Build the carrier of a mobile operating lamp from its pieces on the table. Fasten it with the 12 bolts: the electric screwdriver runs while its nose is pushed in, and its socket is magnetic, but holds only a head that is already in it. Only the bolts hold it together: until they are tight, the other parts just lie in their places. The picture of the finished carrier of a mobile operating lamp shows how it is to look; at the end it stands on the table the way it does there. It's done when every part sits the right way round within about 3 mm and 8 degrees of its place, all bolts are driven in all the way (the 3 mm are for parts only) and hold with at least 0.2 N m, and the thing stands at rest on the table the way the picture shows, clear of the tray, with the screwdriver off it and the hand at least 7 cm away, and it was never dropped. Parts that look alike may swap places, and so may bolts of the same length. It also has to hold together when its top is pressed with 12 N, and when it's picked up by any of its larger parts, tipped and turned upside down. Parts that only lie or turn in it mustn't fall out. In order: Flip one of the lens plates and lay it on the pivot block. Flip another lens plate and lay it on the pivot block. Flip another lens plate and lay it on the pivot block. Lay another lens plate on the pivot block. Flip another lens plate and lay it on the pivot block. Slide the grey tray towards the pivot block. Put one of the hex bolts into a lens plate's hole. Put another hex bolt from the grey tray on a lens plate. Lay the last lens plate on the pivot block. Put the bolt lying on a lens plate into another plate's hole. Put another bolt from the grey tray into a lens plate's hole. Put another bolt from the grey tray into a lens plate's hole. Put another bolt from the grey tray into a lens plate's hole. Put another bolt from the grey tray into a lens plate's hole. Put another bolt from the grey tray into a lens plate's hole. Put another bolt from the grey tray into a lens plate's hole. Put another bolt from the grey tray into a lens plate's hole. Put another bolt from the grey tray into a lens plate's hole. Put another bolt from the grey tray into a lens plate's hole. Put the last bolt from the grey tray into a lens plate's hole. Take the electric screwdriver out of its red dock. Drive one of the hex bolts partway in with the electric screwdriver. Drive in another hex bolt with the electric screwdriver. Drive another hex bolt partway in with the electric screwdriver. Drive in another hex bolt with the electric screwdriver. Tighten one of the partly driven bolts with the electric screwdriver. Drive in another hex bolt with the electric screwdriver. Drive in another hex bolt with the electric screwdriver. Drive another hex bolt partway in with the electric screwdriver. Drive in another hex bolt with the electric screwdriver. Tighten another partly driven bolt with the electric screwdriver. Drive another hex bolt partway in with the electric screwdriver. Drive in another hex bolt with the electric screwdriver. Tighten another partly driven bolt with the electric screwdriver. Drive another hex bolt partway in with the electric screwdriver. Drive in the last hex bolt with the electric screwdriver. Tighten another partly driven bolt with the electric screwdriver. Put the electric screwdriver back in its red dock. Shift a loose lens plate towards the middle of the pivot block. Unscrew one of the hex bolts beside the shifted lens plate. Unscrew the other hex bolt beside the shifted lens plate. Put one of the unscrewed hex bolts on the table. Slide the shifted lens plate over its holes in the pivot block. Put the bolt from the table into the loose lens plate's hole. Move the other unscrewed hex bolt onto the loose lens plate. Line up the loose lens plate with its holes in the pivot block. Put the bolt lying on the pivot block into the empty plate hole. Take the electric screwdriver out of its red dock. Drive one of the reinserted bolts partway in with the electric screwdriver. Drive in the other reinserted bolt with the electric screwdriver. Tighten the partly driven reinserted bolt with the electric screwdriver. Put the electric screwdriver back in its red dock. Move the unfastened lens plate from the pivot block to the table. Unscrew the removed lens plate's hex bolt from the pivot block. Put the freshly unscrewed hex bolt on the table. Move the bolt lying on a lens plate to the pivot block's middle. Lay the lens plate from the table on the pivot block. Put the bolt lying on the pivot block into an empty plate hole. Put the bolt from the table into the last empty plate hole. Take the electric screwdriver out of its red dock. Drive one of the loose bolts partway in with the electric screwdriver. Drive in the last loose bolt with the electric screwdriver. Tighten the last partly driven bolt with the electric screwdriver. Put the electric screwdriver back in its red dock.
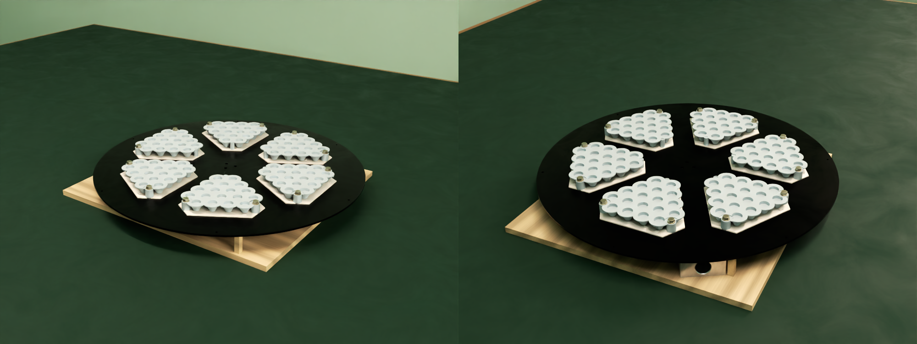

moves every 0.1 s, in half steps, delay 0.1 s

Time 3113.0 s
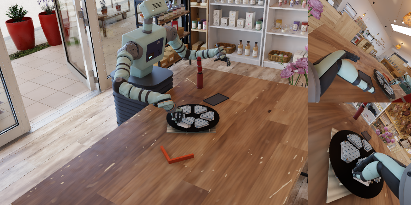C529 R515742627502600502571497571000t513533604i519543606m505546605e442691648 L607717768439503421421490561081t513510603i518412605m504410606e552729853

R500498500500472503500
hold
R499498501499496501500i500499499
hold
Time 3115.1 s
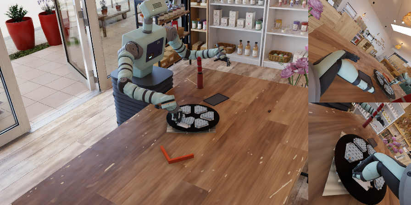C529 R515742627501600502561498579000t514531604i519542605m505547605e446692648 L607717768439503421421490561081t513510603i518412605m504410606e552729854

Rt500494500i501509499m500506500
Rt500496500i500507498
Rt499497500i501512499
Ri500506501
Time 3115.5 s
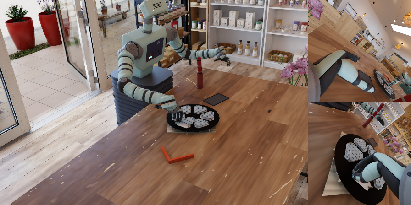C529 R515742627501600502561498579012t513527604i520549604m505552605e446692648 L608717768439503421421490561081t513510603i518412605m504410606e552729854

Ri500502501
hold
hold
hold
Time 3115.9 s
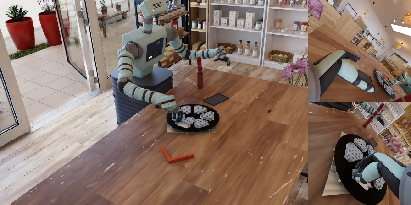C529 R515742627501600502561498579014t513526604i520553605m505553605e446692648 L607717768439503421421490561081t513510603i518412605m504410606e552729854

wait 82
R499498501500506500500
R499498501500522500500
R497496503500544500500
R497496503500568500500
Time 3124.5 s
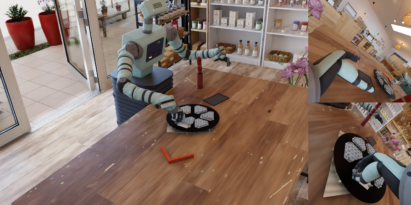C529 R515743627501600502570498571014t513526604i520553605m505553605e441691648 L608717768439503421421490561081t513510603i518412605m504410606e552729854

R497496503500584500500
R497496503499590499500
R499496501499592499500
R500496503499590499500
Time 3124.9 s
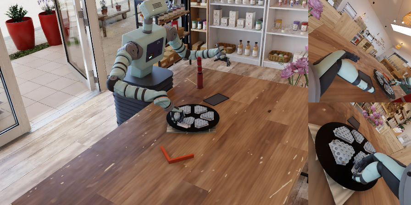C529 R515742628501600500599499515014t513526604i520553605m505553605e427685649 L607717768439503421421490561081t513510603i518412605m504410606e552729853

R499498504500590500500
R500496506500590497500
R501496504499590499500
R500498503499590499500
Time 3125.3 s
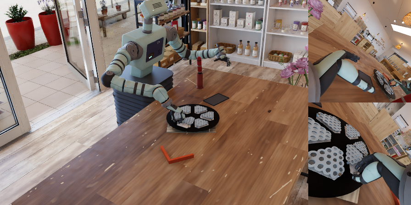C529 R517742629501600500586499449014t513526604i520553605m505553605e426682649 L608717768439503421421490561081t513510603i518412605m504410606e552729853

R500496500499592499500
R500496500497592500500
R501496501496586501500
R500496503497568503500
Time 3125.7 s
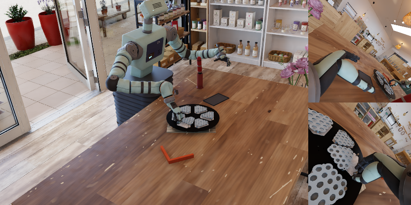C529 R518742629502600499533498406014t512526604i520553605m505553605e435691649 L607717768439503421421490561081t513510603i518412605m504410606e552729853

R499498504499546501500
R497498503499522501500
hold
hold
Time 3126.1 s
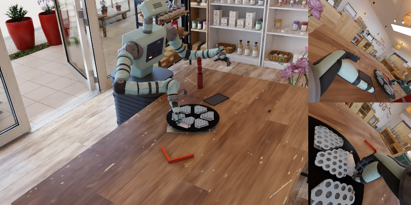C529 R518742629501600498505498400014t512526604i520553605m505553605e440693649 L608717768439503421421490561081t513510603i518412605m504410606e552729854

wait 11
Rt500504500i500497500m500496500
R499498499t500505500i500496500m500495500
R500498497t500505500i500496500m500495500
Rt500505500i500495500m500495500
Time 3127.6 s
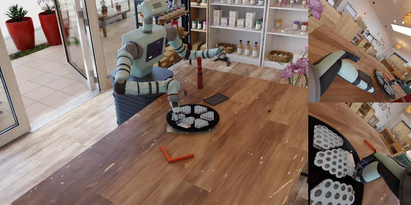C529 R518743628501600498505498400008t513529604i520550605m505549605e440693649 L608717768439503421421490561081t513510603i518412605m504410606e552729854

Rt500504500i500495500m500495500
Rt500504500i500495500m500495500
R497498500500496500500t500499500i500495500m500500499
R499498501500478500500t500504499i500499500m500498499
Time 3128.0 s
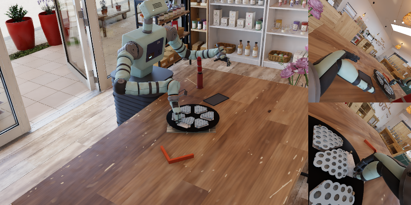C529 R518742628501600498506498400000t513532605i520545606m505545606e440693649 L607717768439503421421490561081t513510603i518412605m504410606e552729854

R499496501500456500500t500505498i499500499
R496496501501432499500t500506498i499500499m500497499e450468501
R496498501501416499500
R496496501500410500500i500498500m500497499
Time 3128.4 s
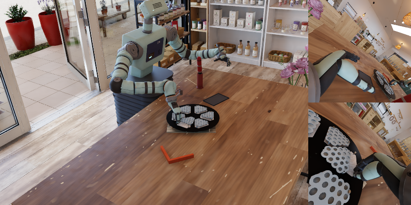C529 R518743629501600499544498410000t513534604i520545605m505545605e430687649 L608717768439503421421490561081t513510603i518412605m504410606e551729853

R497496500501408499500
R497496500501408499500
R497496500501410499500
R499496499501410499500
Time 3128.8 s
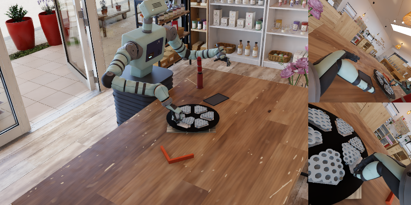C529 R516743629501600500592499460000t513535604i520545606m505543605e425680649 L607717768439503421421490561081t513510603i518412605m504410606e552729853

R501494499500410497500
R503494500500410497500
R501496501501408499500
R500496503500408500500
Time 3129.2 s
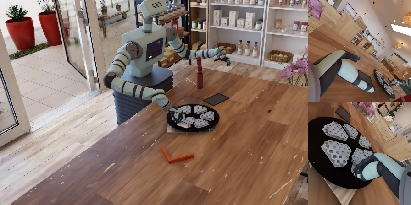C529 R515742628502600500596498527000t513535604i520544606m505541604e432686649 L607717768439503421421490561081t513510603i518412605m504410606e552729853

R500498503500414500500
R501498501500432500500
R500496503500452503500
R499496504500476503500
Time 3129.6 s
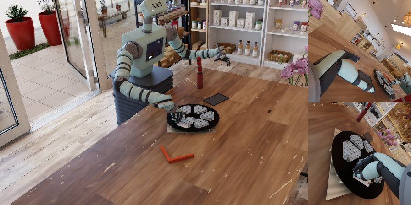C529 R515742627502600502566497575000t513535604i520544606m505541604e445690648 L608717768439503421421490561081t513510603i518412605m504410606e551729853

hold
hold
hold
hold
Rt500503499i500500499
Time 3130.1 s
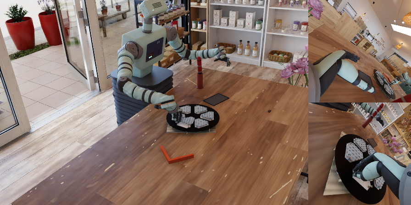C529 R515742627501600502561498579000t513535604i520544605m505541604e446690648 L607717768439503421421490561081t513510603i518412605m504410606e551729853

Rt500498500i500503500m500505501
Rt500493500i501508500m500510501
Rt500492500i501509500m500512501
R499498501t500492500i500507500m500510501
Rt500496500m500505500
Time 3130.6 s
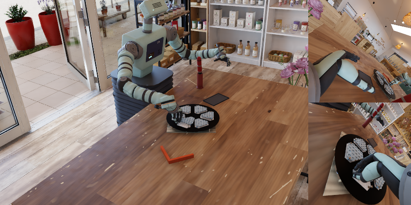C529 R515742627501600502561498579010t513528604i521551605m505551605e446690648 L608717768439503421421490561081t513510603i518412605m504410606e551729853

Rm500501500
hold
hold
hold
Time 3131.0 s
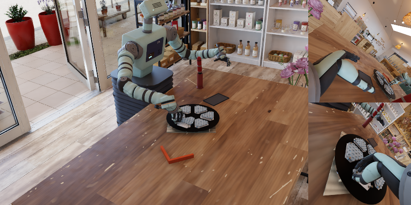C529 R515742627501600502561498579015t513526604i520553605m505553605e446690648 L607717768439503421421490561081t513510603i518412605m504410606e551729853

hold
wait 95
R499492501
R499488501
R499482504500502500500
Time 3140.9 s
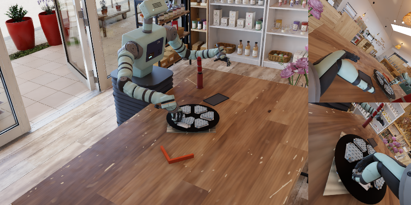C529 R515741627501600502561498579015t513525604i520553605m505553605e446689648 L607717768439503421421490561081t513510603i518412605m504410606e551729853

R499480504500508500500
R499484501500518500500
R499490501500528500500
R497492503499532499500
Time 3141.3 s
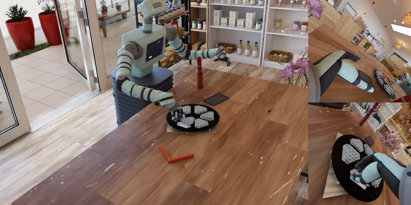C529 R515739627500600502571499570015t513525604i520553605m505553605e441688648 L608717768439503421421490561081t513510603i518412605m504410606e551729853

R499492501500534497500
R499494501501536499500
R499494501500536500500
R500494503500536500500
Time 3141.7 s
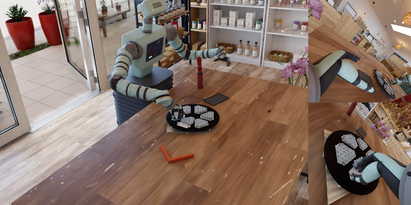C529 R515738628501600501587498548015t513525604i520553605m505553605e434686648 L607717768439503421421490561081t513510603i518412605m504410606e551729853

R500494503501536499500
R497494503500536500500
R499492501499534499500e480476500
R499494501499534499500
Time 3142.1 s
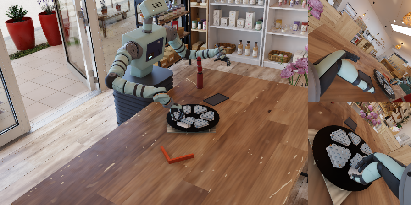C529 R515737628502600501597498522015t513525604i520553605m505553605e428681648 L607717768439503421421490561081t513510603i518412605m504410606e552729853

R499494501500536500500
R499492501500536500500
R497492503500536500500
R497492503500536500500
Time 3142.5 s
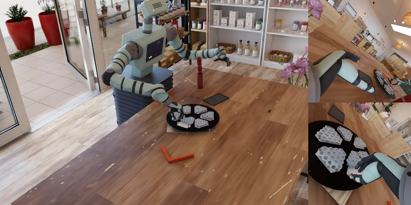C529 R516736629502600500600498495015t513525604i520553605m505553605e425676649 L607717768439503421421490561081t513510603i518412605m504410606e552729853

R499494501500534500500
R500494503500534500500
R500494503500536500500
R500494503500536500500
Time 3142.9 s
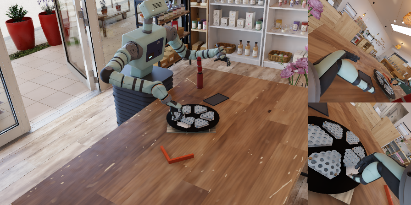C529 R516735629502600500595498468015t513525604i520553605m505553605e424674649 L607717768439503421421490561081t513510603i518412605m504410606e552729853

R497494503500536500500
R499494501500534500500
R500494503499530499500
R500496503499524499500
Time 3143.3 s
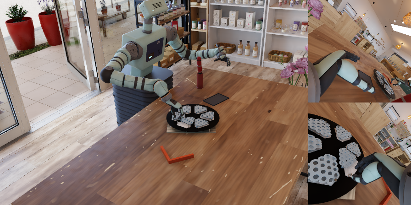C529 R517735629502600499583498445015t513525604i520553605m505553605e425674649 L607717768439503421421490561081t513510603i518412605m504410606e552729853

R500496500500514500500
R500496500500506500500
hold
hold
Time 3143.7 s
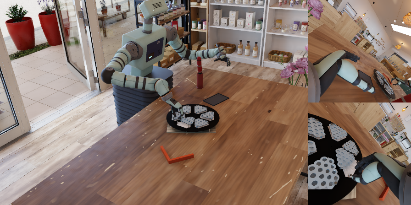C529 R517735629502600499580498439015t513525604i520553605m505553605e425675649 L607717768439503421421490561081t513510603i518412605m504410606e552729853

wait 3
Rt500496501i500505501m500497499
Rt499485503i498517503m499488488
Rt500473501i497528501m499483473
Rt500469498i494529497m500489466
Rt500477497i495520496m501497472
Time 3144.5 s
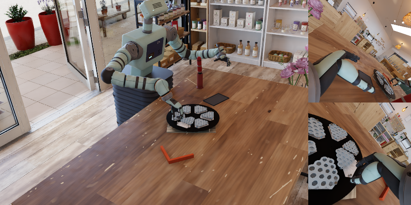C529 R517735629502600499580498439036t513508606i518575608m504538586e425675648 L607717768439503421421490561081t513510603i518412605m504410606e552729853

Ri496510497m501500484
Rm501499493
Rm500499497
hold
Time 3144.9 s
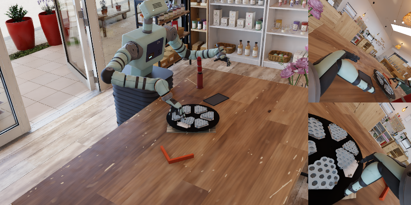C529 R517735629502600499580498439060t512490603i513589604m505537564e425675648 L607717768439503421421490561081t513510603i518412605m504410606e552729853

Rm500500499
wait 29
Rt500504501i499499500
Rt500509500i499494502
R499498501t501512496i500489497
R499500501t500513489i500485491
R499502501501500501500t500511487i500488488
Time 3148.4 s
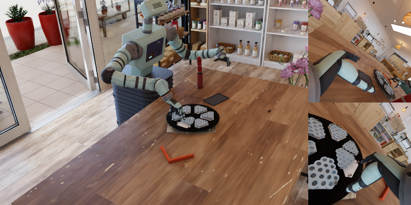C529 R517735629502600499580498439045t513501602i513579605m505537563e425675648 L607717768439503421421490561081t513510603i518412605m504410606e552729853

Rt500509490i500491489
R497500500t501511495i501491494
Rt501511498i501490498
R499498501501500501500t501511499i501490499
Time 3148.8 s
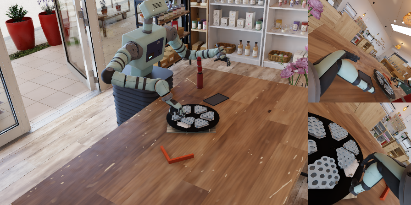C529 R517736629501600500580499439025t513514591i513565592m505537563e426675648 L608717768439503421421490561081t513510603i518412605m504410606e552729853

R499498501t501509500i501488500
R497500500t501506500i501495500
Ri501495500
R499500501501500501500t500503500i500499500
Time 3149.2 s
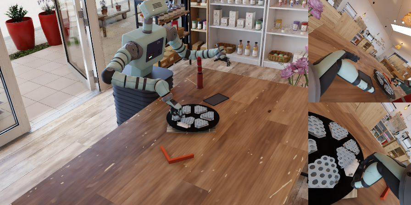C529 R517736629500600500580500439009t514524591i515555592m505537563e426675648 L608717768439503421421490561081t513510603i518412605m504410606e552729853

Rt500500498i501492497m500500499
R501500501t501509494i503485492m500500497
R500502500t502517490i504480487
R500502500t502516492i502486492m500500497
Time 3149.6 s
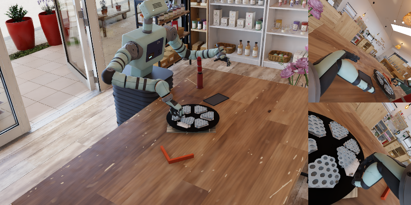C529 R517737629500600501580501439000t515529588i518544587m505537561e426676648 L607717768439503421421490561081t513510603i518412605m504410606e552729853

R499506501t499496503i498511506m500500502
R497510500
R497512500t499494504
R499514501i499504502
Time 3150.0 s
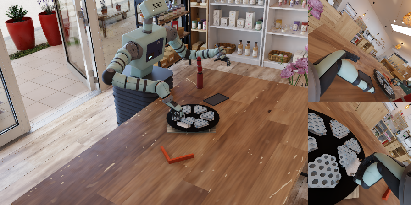C529 R517739629500600501580501440001t514530589i516550591m505537562e427677648 L607717768439503421421490561081t513510603i518412605m504410606e552729853

R499512501t500498501
R499508501
hold
R499498501
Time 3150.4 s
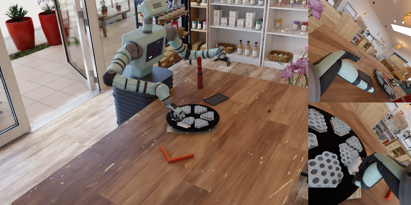C529 R517742629500600501580501440005t514527590i515552592m505537562e427679648 L607717768439503421421490561081t513510603i518412605m504410606e552729853

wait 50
R499498501501502501500t500499500i499501500
R497498500501508501500
R497498500500516500500
R497498500499526499500
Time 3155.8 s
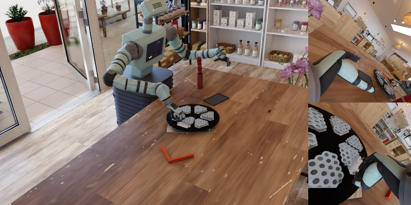C529 R517742628499600502577502436006t514526590i515553592m505537562e428679648 L607717768439503421421490561081t513510603i518412605m504410606e552729853

R496498501499532499500
R497500503500530500500
R500502503500526500500
R499504501499516501500
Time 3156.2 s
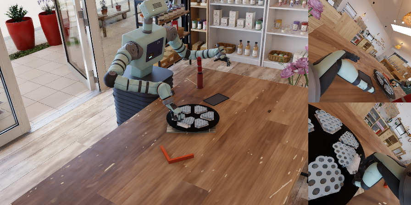C529 R517743628500600502561501421006t514526590i515553592m505537562e430682648 L607717768439503421421490561081t513510603i518412605m504410606e552729853

R499504501
R499502501500500500500
R499500501
hold
